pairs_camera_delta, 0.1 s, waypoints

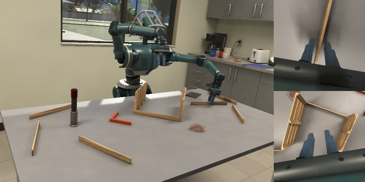R 160 -180 1600, 4 100 -8, -95 1 -33, 26. L 570 86 1903, -28 93 23, -20 -29 93, 26. Base. Camera 589, 8 -96 -28

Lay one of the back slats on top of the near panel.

R: position x=+0 y=+0 z=+0 | L: position x=-1 y=+5 z=+0 rotation rx=-0.1 ry=-0.5 rz=-0.3 | base forward=+0 left=+0 turn_left=+0.0
